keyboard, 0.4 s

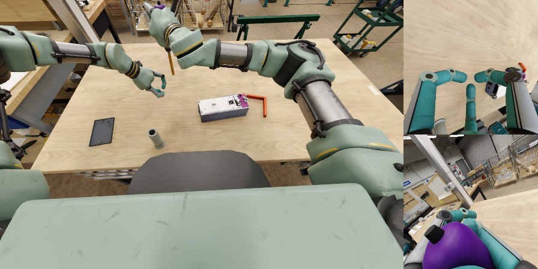R -161 191 541, -55 1 83, 39 89 25, 12, tips 0 3 135, -14 -8 57, 19 -12 85. L -191 470 505, 47 85 23, 52 -48 71, 17, tips 0 16 133, 14 -8 133, -14 -8 133. Base. Camera 567, 0 87 49, 100 0 0

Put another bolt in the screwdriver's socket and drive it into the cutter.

R> a44 r13 w8 x12 L> a78 f12 s15 k13 q28 l1
